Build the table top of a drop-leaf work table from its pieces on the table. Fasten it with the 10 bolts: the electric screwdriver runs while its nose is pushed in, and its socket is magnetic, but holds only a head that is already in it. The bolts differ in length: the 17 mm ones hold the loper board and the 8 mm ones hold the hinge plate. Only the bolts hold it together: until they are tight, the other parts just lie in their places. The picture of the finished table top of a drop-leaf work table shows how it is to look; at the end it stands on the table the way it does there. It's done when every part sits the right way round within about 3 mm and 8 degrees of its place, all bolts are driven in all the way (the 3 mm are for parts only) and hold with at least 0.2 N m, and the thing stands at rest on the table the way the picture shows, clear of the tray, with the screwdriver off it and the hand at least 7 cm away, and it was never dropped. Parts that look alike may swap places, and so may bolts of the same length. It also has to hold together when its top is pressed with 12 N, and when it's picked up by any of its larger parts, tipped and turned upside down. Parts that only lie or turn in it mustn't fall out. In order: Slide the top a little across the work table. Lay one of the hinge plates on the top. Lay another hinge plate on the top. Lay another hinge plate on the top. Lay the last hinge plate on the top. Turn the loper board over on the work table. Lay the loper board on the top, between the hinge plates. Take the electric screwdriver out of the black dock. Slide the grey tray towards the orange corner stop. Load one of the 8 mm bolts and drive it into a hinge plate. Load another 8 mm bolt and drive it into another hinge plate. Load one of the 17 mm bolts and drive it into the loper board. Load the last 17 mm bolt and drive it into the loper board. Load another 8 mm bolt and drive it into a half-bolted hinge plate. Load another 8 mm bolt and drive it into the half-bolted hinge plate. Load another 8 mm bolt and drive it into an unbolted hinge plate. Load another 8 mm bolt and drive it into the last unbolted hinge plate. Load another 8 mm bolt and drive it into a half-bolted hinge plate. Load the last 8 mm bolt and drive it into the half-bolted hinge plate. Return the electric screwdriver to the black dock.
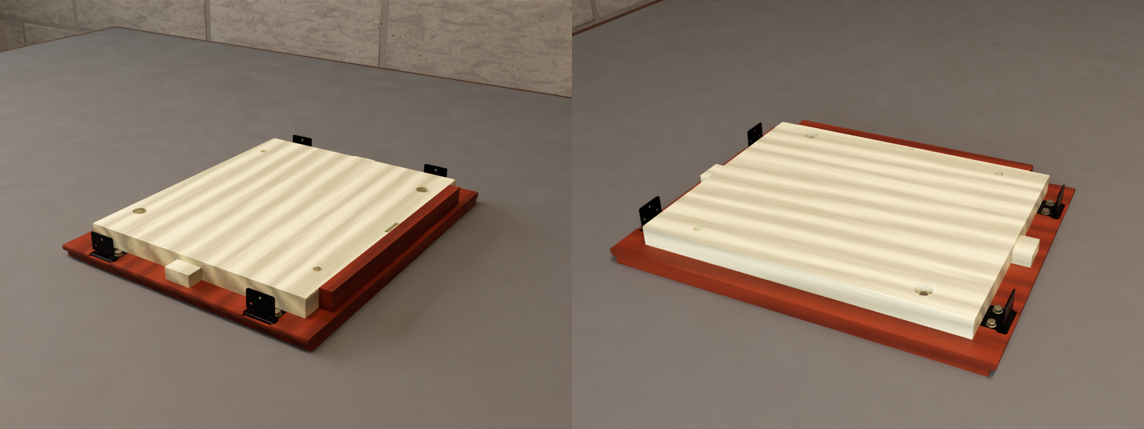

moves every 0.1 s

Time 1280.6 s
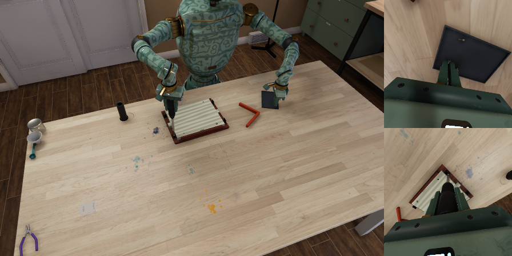C548 R475709464501600501402500521033e438661527 L618757524500600499506501600004e644699591

hold
hold
hold
hold
hold
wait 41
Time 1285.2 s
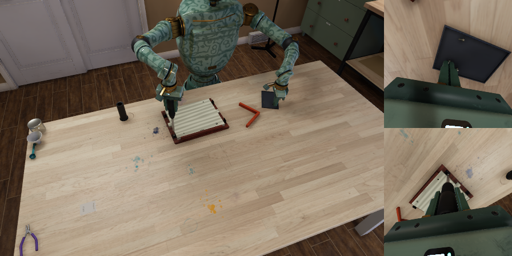C548 R475709464501600501402500521033e438661527 L618757524501600499506501600002e644699591

hold
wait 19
L500498500
L500495500
L496489500500500502500
L491484500500500506500
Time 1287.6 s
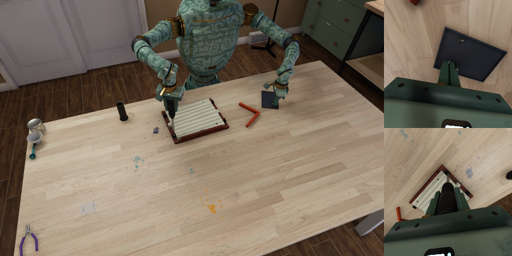C548 R475709464501600501402500521033e438661527 L617754524498600499505501600002e644699591

L481482499499500513500
L470483498498500520500
L461485497498499526500
L457485496498498529500e498516503
L454484495497497530500
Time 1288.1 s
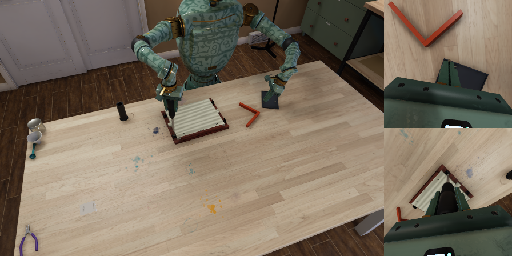C548 R475709464501600501402500521033e438661527 L599746522458591495502506600002e644701592

L453483495497496531500
L453482495497494530500
L454483495497493530500
L454483494497491530500
L455484493498490529500
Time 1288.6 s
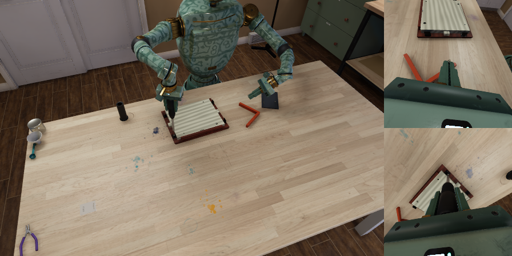C548 R475709464501600501402500521033e438661527 L574737518419556483485508599002e640713595

L457485494499489527500
L460486495499488524500
L470489496500490519500
L481492497500493513500
L490496499500496507500
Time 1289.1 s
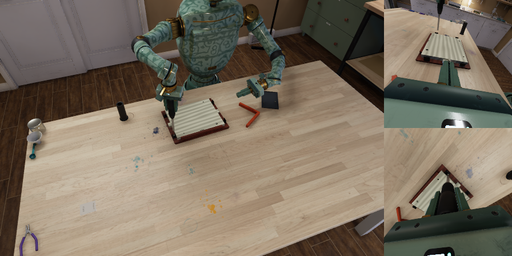C548 R475709464501600501402500521033e438661527 L559731516409526469468500595002e632725600

hold
L499499501
hold
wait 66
R500498502
R504495504
